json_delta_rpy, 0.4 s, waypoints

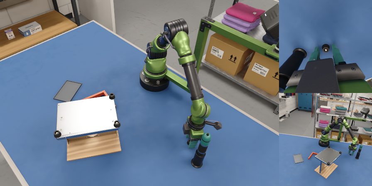R 181 389 21, 0 -1 -100, -64 -76 1, 42. Camera 737 625 913, -49 -49 -72, -72 70 1

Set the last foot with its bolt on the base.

{"arm": {"position": {"x": 0.0, "y": 0.0, "z": -5.0}, "grip": 0.02}}
